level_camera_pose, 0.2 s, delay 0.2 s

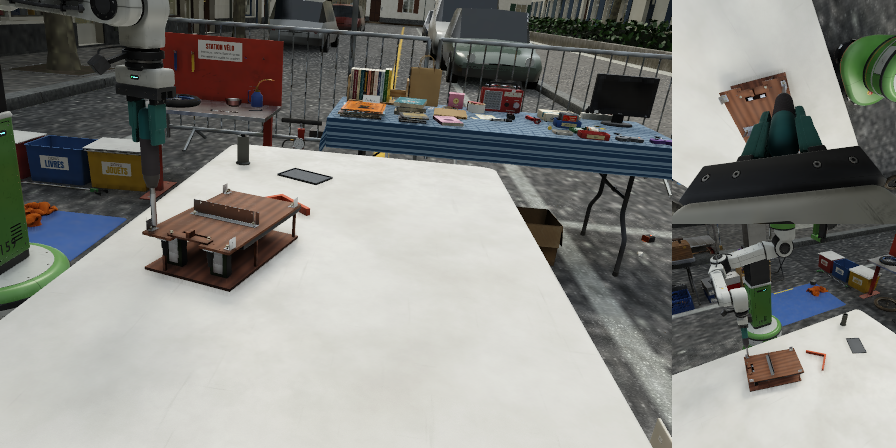R -327 242 1003, 0 100 0, -91 0 42, 32. Base. Camera 1266, 2 36 93, 100 -7 0
R418560501500600500409500542032 B500500500

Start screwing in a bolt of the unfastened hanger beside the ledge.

R419556501500600500409500542000
